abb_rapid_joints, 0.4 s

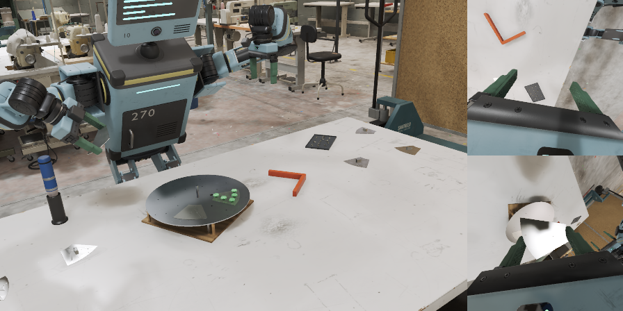R joints 120 72 -69 98 -48 86 -19, 480 -309 261, -1 71 -70, -77 44 45, 78. L joints 152 61 -86 113 -63 111 -32, 411 303 316, 1 -1 -100, -100 0 -1, 106. Torso joints 332. Base. Camera 1600 -548 645, -79 47 -39, 53 84 -6
T_ROB_R: MoveAbsJ [119.6,71.8,-69.0,98.1,-48.2,86.1,-19.1], vmax, fine, tool0;
T_ROB_R: g_MoveTo 78.1;
T_ROB_L: MoveAbsJ [152.1,61.0,-85.7,113.1,-63.0,110.9,-31.8], vmax, fine, tool0;
T_ROB_L: g_MoveTo 106.0;
Set_torso [331.7];
Set_base [0.0,0.0,0.0];

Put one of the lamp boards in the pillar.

T_ROB_R: MoveAbsJ [119.0,66.0,-73.5,102.6,-40.5,68.4,10.0], vmax, fine, tool0;
T_ROB_R: g_MoveTo 66.0;
T_ROB_L: MoveAbsJ [144.9,60.9,-83.6,111.9,-58.9,94.9,-28.2], vmax, fine, tool0;
T_ROB_L: g_MoveTo 83.8;
Set_torso [330.7];
